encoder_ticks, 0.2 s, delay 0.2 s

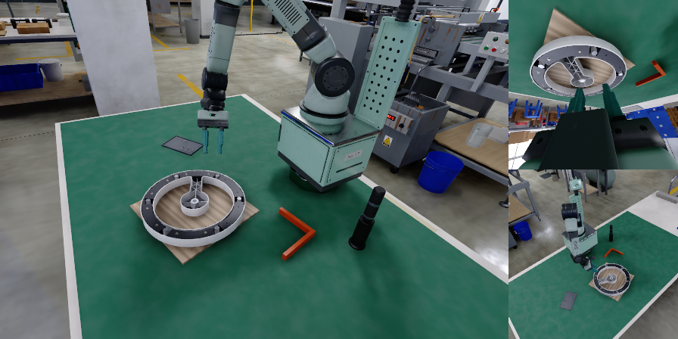R joints 34 40 -2 129 70 39 18, 356 -126 144, 28 50 -82, -87 48 0, 35. Camera 659 572 616, -45 -68 -58, -85 52 6
2431,2500,2027,3519,2845,2489,2248,35

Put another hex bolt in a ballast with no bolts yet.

2551,2607,2002,3401,2867,2576,2227,32
